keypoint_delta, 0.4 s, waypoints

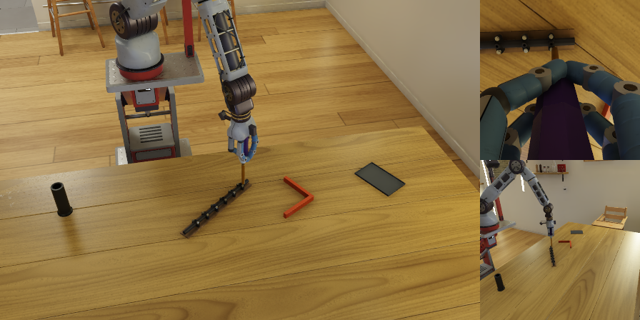R 19 969 1176, 7 100 2, 64 -6 77, 0, tips 21 0 143, 18 9 146, -18 4 143, -18 -5 145. Base. Camera 1125, 0 64 76, 100 -1 0

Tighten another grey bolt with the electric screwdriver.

R498501496t496518487i500464476m500472480r500533477
